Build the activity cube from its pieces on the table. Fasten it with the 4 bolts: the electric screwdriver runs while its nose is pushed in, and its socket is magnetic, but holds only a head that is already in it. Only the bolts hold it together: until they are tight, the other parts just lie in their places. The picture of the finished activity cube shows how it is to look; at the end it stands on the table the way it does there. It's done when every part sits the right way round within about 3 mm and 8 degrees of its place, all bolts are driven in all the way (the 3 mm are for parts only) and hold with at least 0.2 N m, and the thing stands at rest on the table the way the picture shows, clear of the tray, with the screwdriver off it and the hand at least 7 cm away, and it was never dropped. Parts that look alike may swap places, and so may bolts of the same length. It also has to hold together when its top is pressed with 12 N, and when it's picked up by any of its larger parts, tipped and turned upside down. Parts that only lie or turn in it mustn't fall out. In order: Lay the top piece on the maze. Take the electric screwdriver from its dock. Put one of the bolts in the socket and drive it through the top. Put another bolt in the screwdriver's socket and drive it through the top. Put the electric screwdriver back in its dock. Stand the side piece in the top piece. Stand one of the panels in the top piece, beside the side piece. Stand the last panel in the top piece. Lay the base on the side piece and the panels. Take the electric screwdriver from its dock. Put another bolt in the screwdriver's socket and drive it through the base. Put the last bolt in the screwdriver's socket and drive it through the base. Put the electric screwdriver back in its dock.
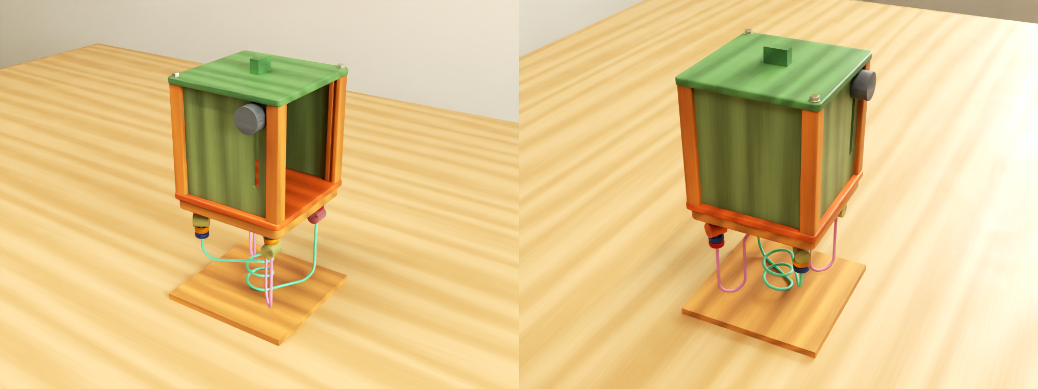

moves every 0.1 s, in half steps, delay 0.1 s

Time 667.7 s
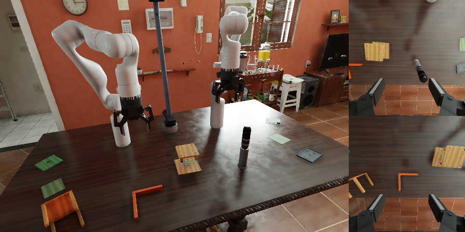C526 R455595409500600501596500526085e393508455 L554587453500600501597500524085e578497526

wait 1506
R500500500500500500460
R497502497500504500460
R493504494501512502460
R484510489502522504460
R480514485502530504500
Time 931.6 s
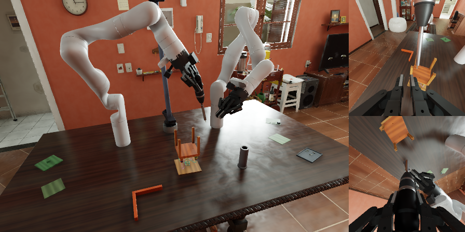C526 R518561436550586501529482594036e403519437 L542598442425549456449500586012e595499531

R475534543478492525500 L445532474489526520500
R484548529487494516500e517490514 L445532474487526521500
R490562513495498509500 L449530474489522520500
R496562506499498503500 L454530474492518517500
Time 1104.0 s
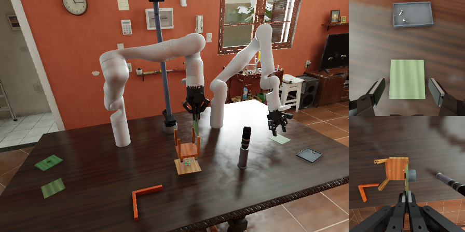C526 R517599442502600497598498517002e440537427 L653661495519591464411500454085e636523568

R501504506494502501500
hold
hold
hold
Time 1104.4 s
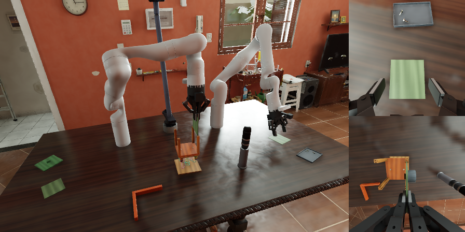C526 R517599443501600494599500516002e442535429 L653661495519591464411500454085e636523568

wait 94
R498500501
R498494501
R498488501
R497486499502500495500
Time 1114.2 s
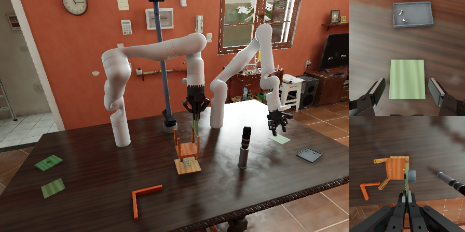C526 R517599443501600494599500516002e442535429 L653661495519591464411500454085e636523568

R493492499503500488500
R485498496504502479500
R483500496504502474500
R481500495504500470500e405510467
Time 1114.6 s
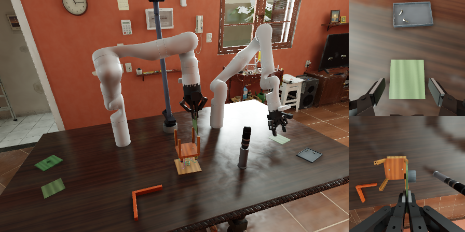C526 R515598442511599496598489516002e434534427 L653661495519591464411500454085e636523568

R483500496505500472500
R486498497505500476500
R489498500504500483500
hold
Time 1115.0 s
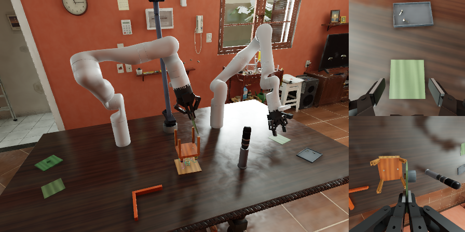C526 R512598442530596498595471515002e417536422 L653661495519591464411500454085e636523568

hold
hold
hold
hold
R499500498
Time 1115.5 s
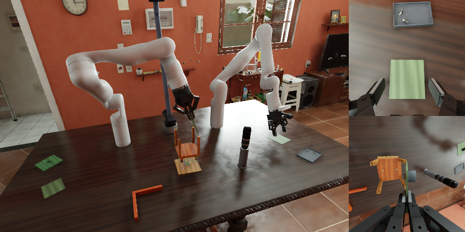C526 R511598442531595498594469515002e413536421 L653661495519591464411500454085e636523568

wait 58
R501502497
R502508495503498501500
R504512494504498500500
R502512495
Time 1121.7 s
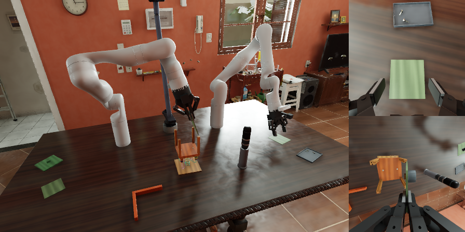C526 R511599441531595500594469515002e413537420 L653661495519591464411500454085e636523568

R499506498
R497504499
R497504499
R497502499500500504500
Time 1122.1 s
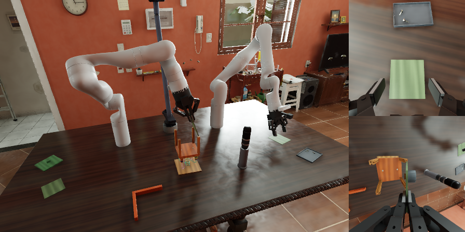C526 R511600441532595500594469515002e413539419 L653661495519591464411500454085e636523568

R503502501500500509500
R510500502497500514500
R512500503495500519500
R514498503497500523500
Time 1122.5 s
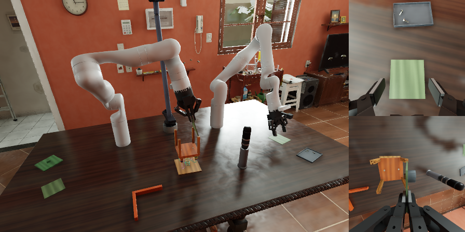C526 R512600441525597500596476516002e417537420 L653661495519591464411500454085e636523568

R514498503497502523500
R514500503496502521500
R514500503495500518500
R510498502495500513500
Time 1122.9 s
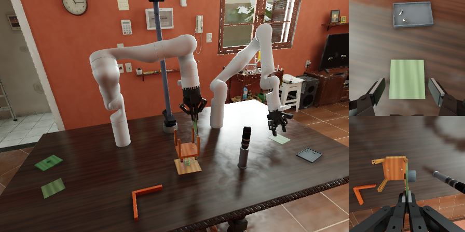C526 R516599441509600498598491515002e432535425 L653661495519591464411500454085e636523568

R506496499497500508500
R505498496
hold
hold
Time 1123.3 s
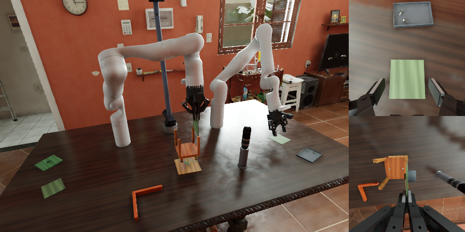C526 R517599441504600496599496516002e439535428 L653661495519591464411500454085e636523568

hold
hold
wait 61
R499502498501500497500e497508493
R499504498
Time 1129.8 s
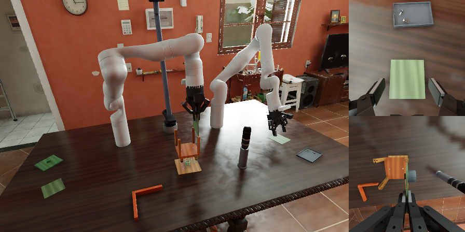C526 R517599441505600496599496516002e439535428 L653661495519591464411500454085e636523568

R499506498
hold
R500502500500498500500
R498502501500496500500
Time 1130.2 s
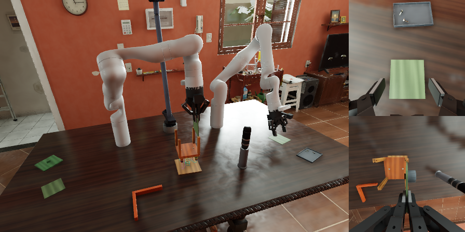C526 R517600441506600496599495516002e438536427 L653661495519591464411500454085e636523568

hold
R498500501500496500500
R500500500
R500500500499498503500
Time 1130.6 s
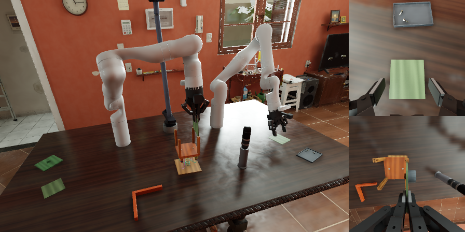C526 R517600441506600497598495518002e438536426 L653661495519591464411500454085e636523568

R503500501497498503500
R503500503495500504500
R503500503493500505500
R503500503493502505500
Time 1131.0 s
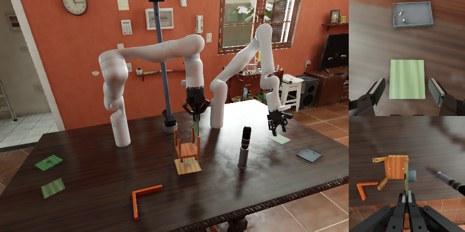C526 R517600441503600495598498519002e440536427 L653661495519591464411500454085e636523568

R502500504494502502500
R502500504496502502500
hold
R500500500498500501500
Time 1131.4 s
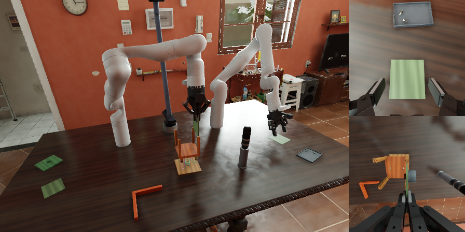C526 R518600442501600492598500517002e442535429 L653661495519591464411500454085e636523568

R500500500
hold
hold
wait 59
R500506500
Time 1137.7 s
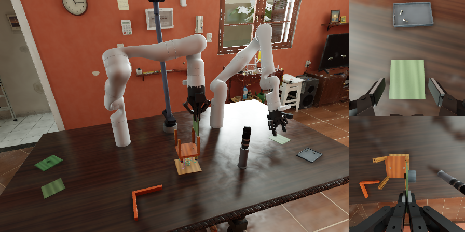C526 R518600442501600491598500517002e442535430 L653661495519591464411500454085e636523568

R500518500
R500530500
R499536498
R500538500
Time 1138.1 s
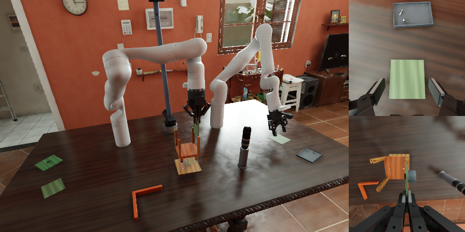C526 R518604442501600491598500517002e443536429 L653661495519591464411500454085e636523568

R498542501e499522483
R500542500
R500540500502500499500
R498538501502500499500
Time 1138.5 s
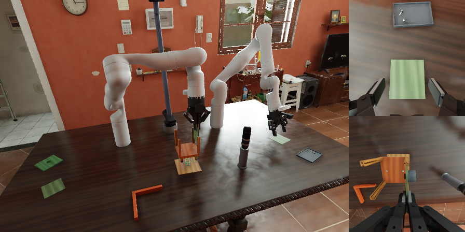C526 R518613442501600491598500517002e443540426 L653661495519591464411500454085e636523568

R498538501
R498530501
R500522500
R500516500
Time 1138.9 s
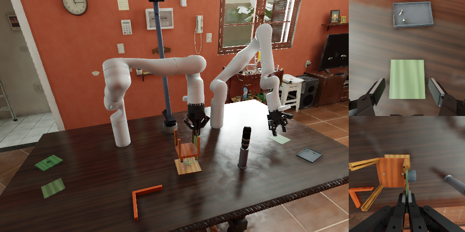C526 R517620442502600491598500517002e443543424 L653661495519591464411500454085e636523568

R501516502
R499510503
hold
hold
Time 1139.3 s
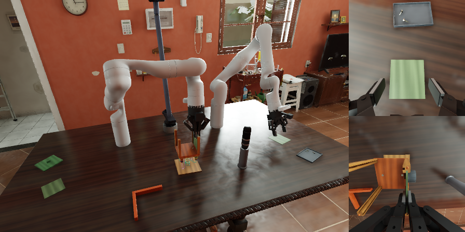C526 R518622442502600491599500517002e443543423 L653661495519591464411500454085e636523568

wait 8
R498504501500500500514
hold
hold
R500498500
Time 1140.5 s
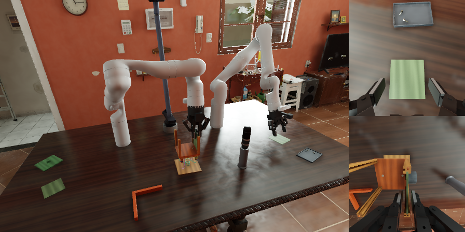C526 R517623442502600491598500517020e443544423 L653661495519591464411500454085e636523568

R501494502
R501484502
R502474499e502494504
R500460500
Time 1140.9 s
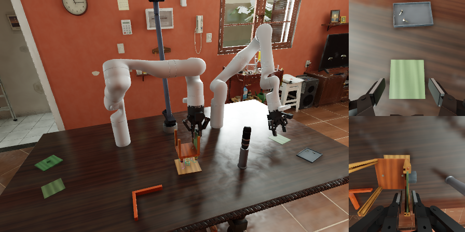C526 R517622442502600491599500517020e442543423 L653661495519591464411500454085e636523568

R500454500
R500456500
R500472500
R500486500501500502500
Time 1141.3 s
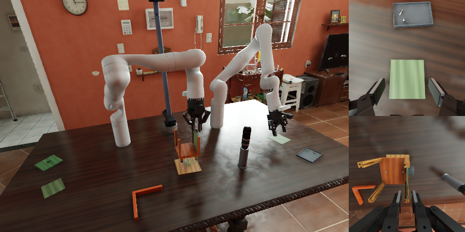C526 R517613442502600491598499517020e442539426 L653661495519591464411500454085e636523568

hold
hold
hold
hold
hold
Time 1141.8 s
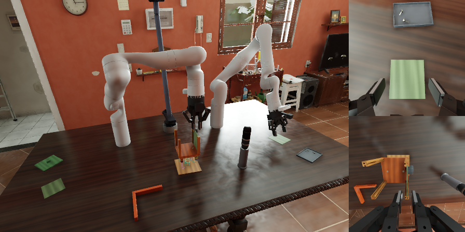C526 R517611442501600492598500517020e442539426 L653661495519591464411500454085e636523568

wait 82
L503508497499500503500
L508520492496500506500
L509528492495500509500
L512526493494500507500
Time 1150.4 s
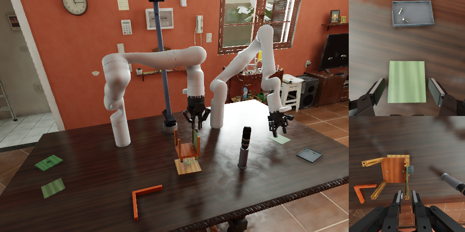C526 R517611442501600492598500517020e442539426 L654664494516591462411497454085e638524567

L505520491496502506500
L503514497
L496506495
L492502497
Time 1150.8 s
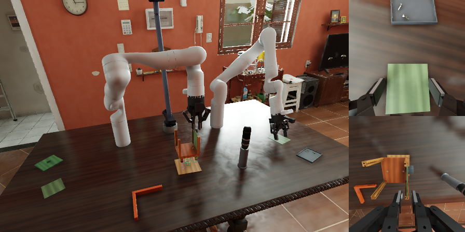C526 R517611442501600492598500517020e442539426 L655668492513591460411493455085e642528567

L491504495501500497500
L492506497502500495500
L495508498504500494500
L493508499504500494500e519530514
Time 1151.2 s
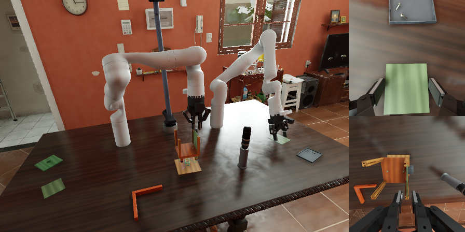C526 R517611442501600492598500517020e442539426 L654668492516591462411496455085e644532570

L493508499502500495500
L493508499502500495500
L494508496
hold
